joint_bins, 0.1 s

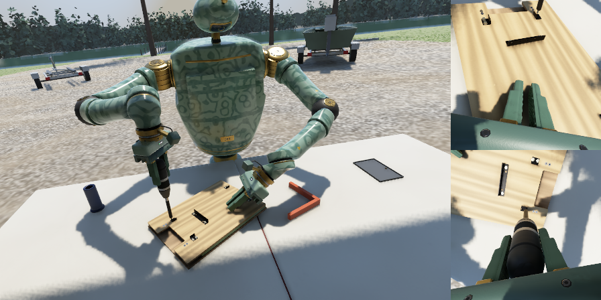R joints 84 46 -70 100 124 -124 35, 514 -243 182, 1 0 -100, 86 -50 1, 35. L joints 69 23 -87 80 115 -40 136, 508 -52 36, 3 -79 -61, -100 -4 0, 10. Torso joints 279. Base. Camera 1126 -124 534, -89 10 -44, 15 98 -9

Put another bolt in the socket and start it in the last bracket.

127 128 128 128 127 128 128 1 128 128 128 128 128 128 128 23 128 128 128 128
